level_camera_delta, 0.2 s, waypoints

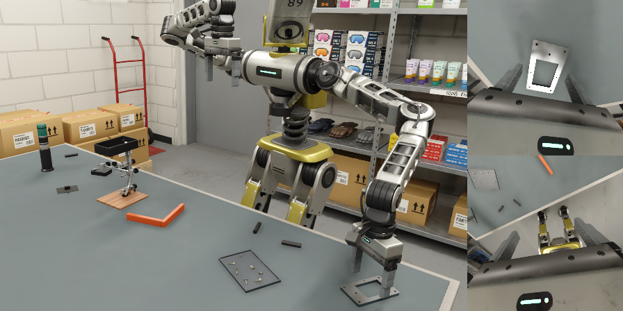R -31 177 1194, 1 100 0, -66 0 76, 110. L 321 559 768, 0 100 0, -38 0 92, 86. Base. Camera 595, 1 33 94, 100 -2 0

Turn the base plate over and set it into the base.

R500500500 L500506500500500500500 B500500500
